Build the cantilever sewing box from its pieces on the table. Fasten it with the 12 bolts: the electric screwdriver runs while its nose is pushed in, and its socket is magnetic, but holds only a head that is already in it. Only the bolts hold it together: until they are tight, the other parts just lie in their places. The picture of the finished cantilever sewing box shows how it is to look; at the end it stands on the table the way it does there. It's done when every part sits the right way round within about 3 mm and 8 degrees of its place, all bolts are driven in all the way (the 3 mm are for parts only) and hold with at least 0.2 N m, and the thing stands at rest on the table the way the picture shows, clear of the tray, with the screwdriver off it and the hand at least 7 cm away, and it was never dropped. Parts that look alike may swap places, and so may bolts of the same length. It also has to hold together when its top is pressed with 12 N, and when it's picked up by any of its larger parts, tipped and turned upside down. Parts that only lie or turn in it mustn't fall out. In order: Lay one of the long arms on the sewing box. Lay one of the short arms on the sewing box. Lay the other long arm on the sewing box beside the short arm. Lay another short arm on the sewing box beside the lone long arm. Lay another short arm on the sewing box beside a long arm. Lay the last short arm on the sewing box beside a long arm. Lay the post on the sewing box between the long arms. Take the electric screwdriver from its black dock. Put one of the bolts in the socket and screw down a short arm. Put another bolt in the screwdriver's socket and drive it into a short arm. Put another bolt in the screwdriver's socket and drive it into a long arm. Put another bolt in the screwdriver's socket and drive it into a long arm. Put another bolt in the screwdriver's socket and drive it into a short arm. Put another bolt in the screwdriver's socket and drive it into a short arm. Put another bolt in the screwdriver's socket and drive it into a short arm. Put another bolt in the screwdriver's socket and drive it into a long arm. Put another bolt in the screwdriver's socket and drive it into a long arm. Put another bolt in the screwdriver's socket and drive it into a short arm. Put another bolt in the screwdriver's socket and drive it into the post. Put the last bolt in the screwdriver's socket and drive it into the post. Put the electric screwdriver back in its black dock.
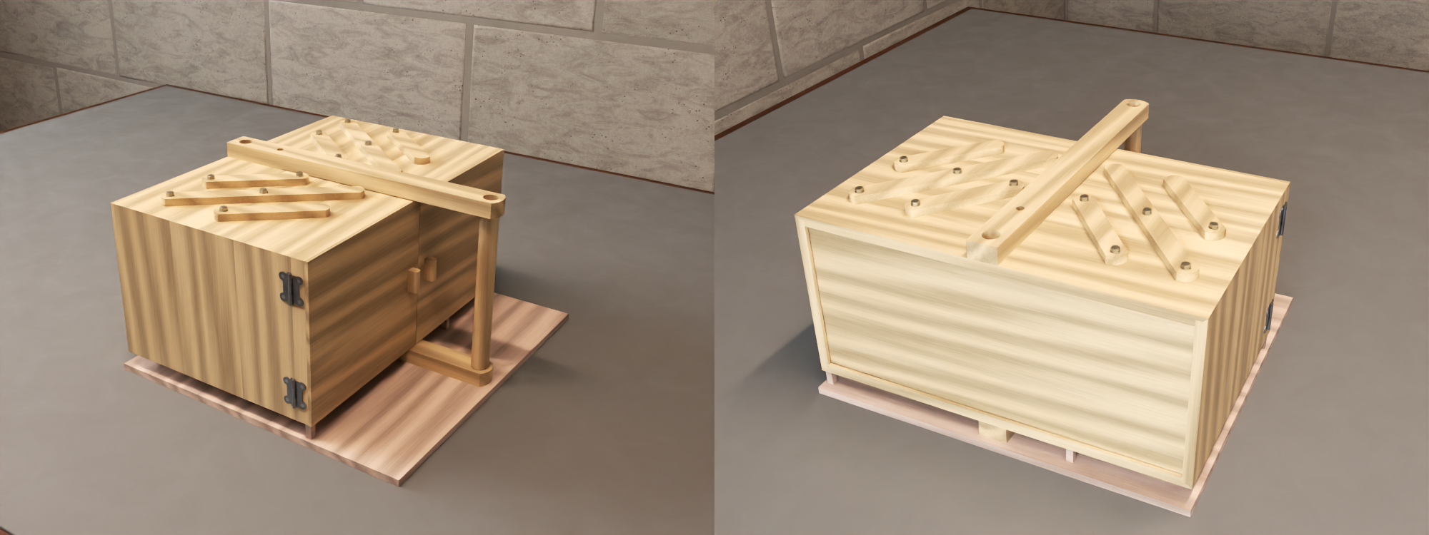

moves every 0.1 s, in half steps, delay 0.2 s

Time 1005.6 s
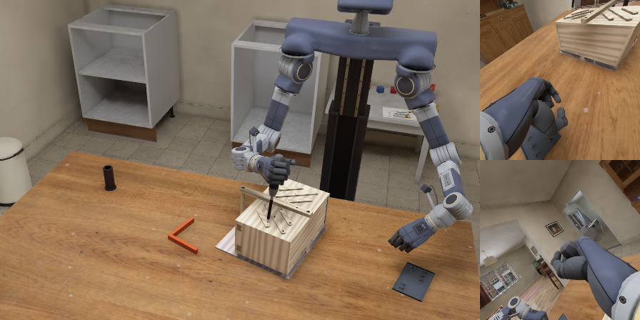C532 R550717581597500474476461411000t535564603i520538567m505537568r491533563l478531561e532751687 L638787576480591536587500549004t518466606i518439608m506456574r490460566l478461560e690742642

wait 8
Rl499510486
hold
hold
Rr499510490
hold
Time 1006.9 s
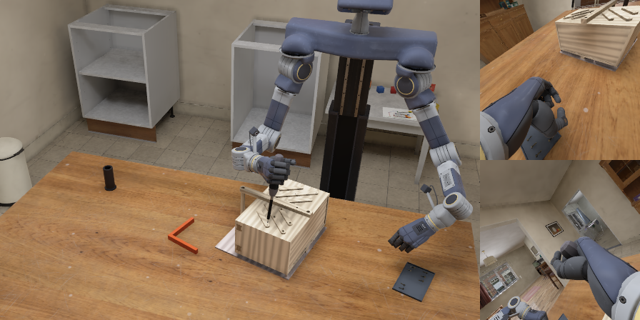C532 R550717581597500474476461411000t535564603i520538567m505537567r490533563l478531561e532751687 L638787576480591536587500549004t518466606i518439608m506456574r490460566l478461560e690742642

hold
hold
hold
hold
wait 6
